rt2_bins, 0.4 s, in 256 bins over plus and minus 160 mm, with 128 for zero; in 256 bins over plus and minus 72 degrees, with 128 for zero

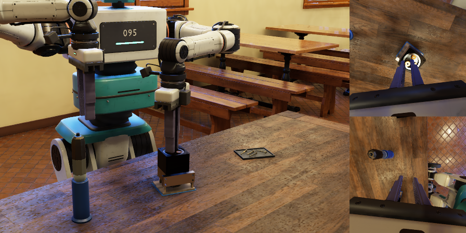R 401 -261 987, 0 0 -100, -100 9 0, 32. L 482 -55 883, 0 0 -100, -56 83 0, 16. Base. Camera 1440 -697 1311, -79 54 -29, 56 83 2

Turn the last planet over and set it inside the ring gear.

0 128 128 128 128 128 128 191 129 127 127 128 128 139 255 128 128 128
